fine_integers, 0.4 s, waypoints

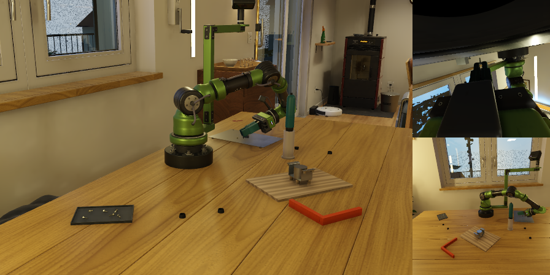R 73 338 800, -62 -68 -40, 74 -67 0, 6. Camera 716 -1305 1244, -43 87 -26, 90 45 1
7329,33759,79979,21108,9357,-13878,598

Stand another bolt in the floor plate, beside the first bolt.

7325,33766,79371,21112,9360,-13872,0
